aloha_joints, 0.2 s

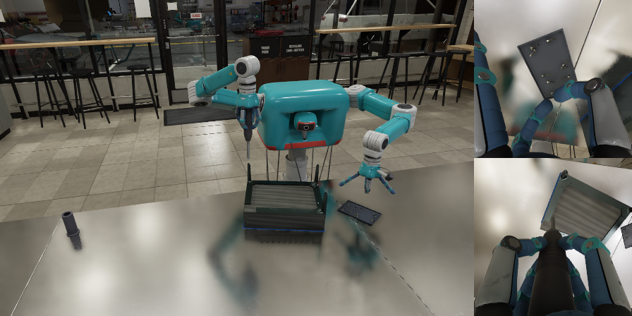R joints 98 79 -57 96 112 -115 -8, 420 -352 387, 1 0 -100, 59 81 0, 25, tips 0 -19 122, 18 0 122, 0 19 122, -19 0 122. L joints 87 31 -75 71 -90 87 29, 541 98 119, 0 0 -100, 88 -47 0, 7, tips 0 10 111, 95 0 110, 0 -10 111, -96 0 109. Torso joints 382. Base. Camera 1484 -544 793, -89 12 -45, 15 99 -3
[1.526, 0.541, -1.308, 1.245, -1.571, 1.520, 0.510, 0.05, 0.000, 0.010, 0.111, 0.095, 0.000, 0.110, 0.000, -0.010, 0.111, -0.096, 0.000, 0.109, 1.714, 1.382, -0.999, 1.675, 1.961, -2.011, -0.139, 0.20, 0.000, -0.019, 0.122, 0.018, 0.000, 0.122, 0.000, 0.019, 0.122, -0.019, 0.000, 0.122, 0.382, 0.000, 0.000, 0.000]

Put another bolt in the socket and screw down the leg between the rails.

[1.511, 0.530, -1.315, 1.250, -1.582, 1.497, 0.234, 0.05, 0.000, 0.010, 0.111, 0.096, 0.000, 0.108, 0.000, -0.010, 0.111, -0.096, 0.000, 0.108, 1.716, 1.381, -0.998, 1.674, 1.962, -2.013, -0.138, 0.08, -0.002, 0.007, 0.105, -0.011, -0.003, 0.102, -0.007, -0.015, 0.097, 0.017, -0.003, 0.094, 0.382, 0.000, 0.000, 0.000]
